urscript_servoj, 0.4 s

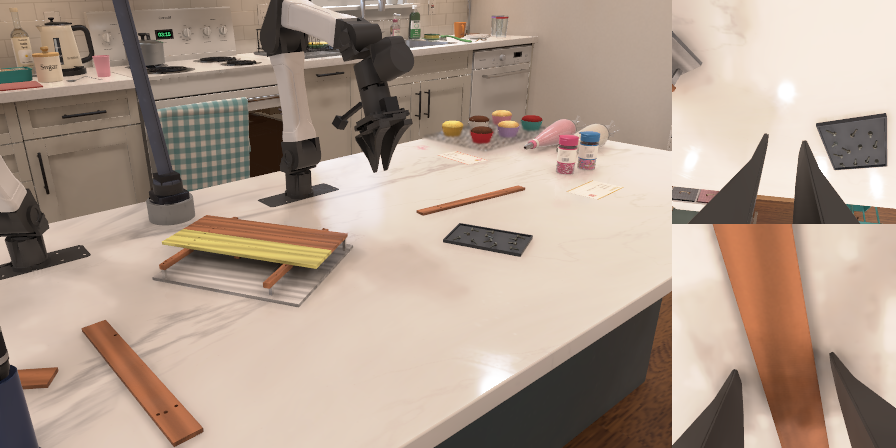R joints -37 24 101 55 90 86, 375 -479 772, 0 0 -100, 84 -54 0, 60. L joints -2 -10 112 54 86 -10, 348 307 893, 42 -6 -91, 14 99 0, 22. Camera 1176 -420 1209, -75 55 -37, 60 80 -3
servoj([-0.6383, 0.4164, 1.7595, 0.9656, 1.5727, 1.5072]) # right
rq_move(51) # right
servoj([-0.0430, -0.1742, 1.9521, 0.9368, 1.4938, -0.1701]) # left
rq_move(181) # left

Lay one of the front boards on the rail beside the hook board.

servoj([-0.6384, 0.4148, 1.7611, 0.9630, 1.5722, 1.5080]) # right
rq_move(149) # right
